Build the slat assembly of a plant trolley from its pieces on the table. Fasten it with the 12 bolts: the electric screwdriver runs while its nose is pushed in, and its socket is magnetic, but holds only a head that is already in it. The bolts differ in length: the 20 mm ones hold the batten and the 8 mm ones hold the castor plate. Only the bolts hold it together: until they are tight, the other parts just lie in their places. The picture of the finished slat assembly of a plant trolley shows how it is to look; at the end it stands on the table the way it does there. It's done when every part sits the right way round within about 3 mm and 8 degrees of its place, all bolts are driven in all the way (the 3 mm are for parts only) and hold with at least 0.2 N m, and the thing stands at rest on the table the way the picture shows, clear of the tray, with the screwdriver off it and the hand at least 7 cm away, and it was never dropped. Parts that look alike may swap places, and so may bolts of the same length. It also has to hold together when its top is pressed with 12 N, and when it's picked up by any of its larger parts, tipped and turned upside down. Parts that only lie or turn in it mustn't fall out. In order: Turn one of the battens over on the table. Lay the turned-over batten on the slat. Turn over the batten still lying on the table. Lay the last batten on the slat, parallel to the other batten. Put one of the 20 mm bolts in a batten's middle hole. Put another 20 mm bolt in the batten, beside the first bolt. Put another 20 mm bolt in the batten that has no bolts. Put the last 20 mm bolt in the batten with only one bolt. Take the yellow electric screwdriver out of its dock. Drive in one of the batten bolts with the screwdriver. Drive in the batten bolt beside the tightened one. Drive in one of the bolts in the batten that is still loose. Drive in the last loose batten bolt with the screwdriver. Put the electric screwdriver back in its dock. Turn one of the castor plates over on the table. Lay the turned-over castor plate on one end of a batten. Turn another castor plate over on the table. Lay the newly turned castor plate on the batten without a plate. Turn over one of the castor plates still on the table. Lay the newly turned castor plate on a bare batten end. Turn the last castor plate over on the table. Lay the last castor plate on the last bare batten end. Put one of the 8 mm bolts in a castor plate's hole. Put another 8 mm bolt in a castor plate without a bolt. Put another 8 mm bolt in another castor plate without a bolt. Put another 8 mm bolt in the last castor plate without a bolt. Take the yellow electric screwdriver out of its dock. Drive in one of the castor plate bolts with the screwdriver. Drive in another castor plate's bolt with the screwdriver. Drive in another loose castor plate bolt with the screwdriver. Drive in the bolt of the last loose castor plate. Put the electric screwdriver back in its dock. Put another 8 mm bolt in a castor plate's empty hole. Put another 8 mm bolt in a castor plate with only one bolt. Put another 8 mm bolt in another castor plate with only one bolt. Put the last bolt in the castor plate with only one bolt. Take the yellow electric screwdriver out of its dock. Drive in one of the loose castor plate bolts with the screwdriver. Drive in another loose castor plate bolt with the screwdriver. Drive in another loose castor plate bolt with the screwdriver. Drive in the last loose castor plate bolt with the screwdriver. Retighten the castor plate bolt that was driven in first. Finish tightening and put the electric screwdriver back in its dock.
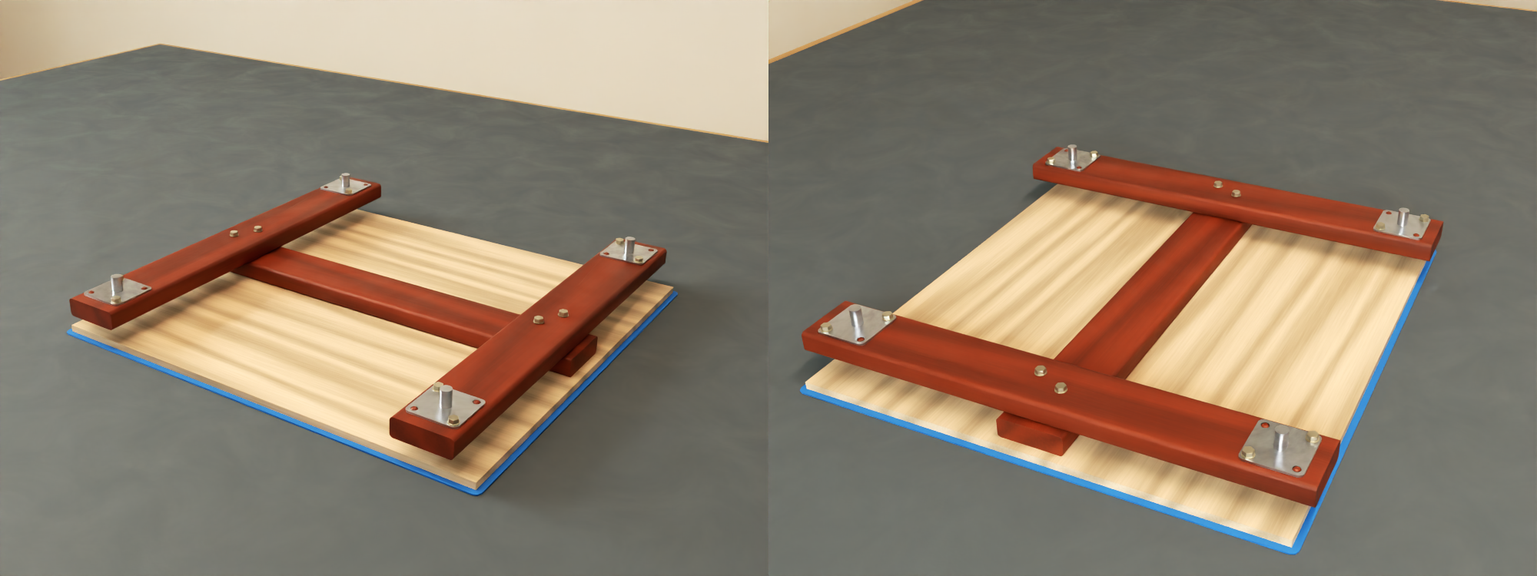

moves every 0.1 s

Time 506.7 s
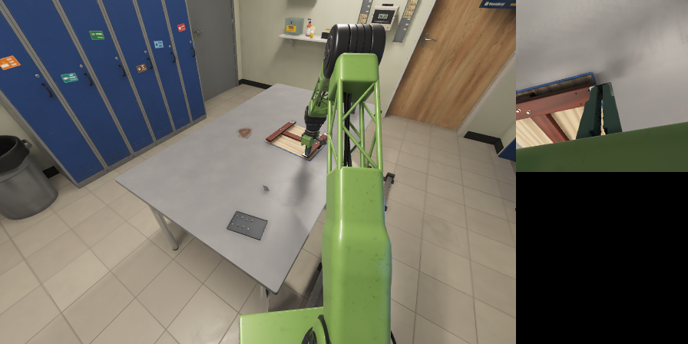C543 R570679480499600499438498421006e562534399 E495542

R507503517
R508504519500499500500
R506504517500498500500
R504504512
R502505505
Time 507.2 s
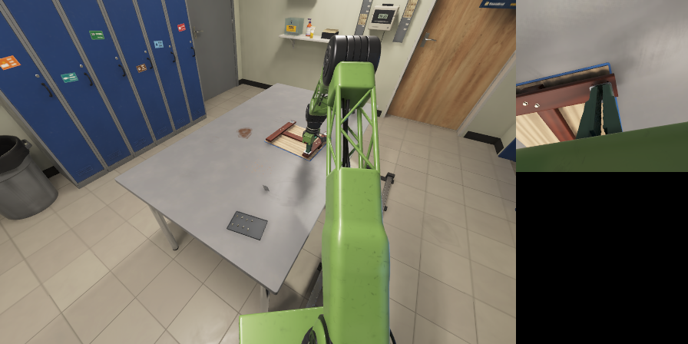C543 R573681489499600499440498420006e564541403 E495542

R501505501
R500504500
R501503500
R501502499
R500503499
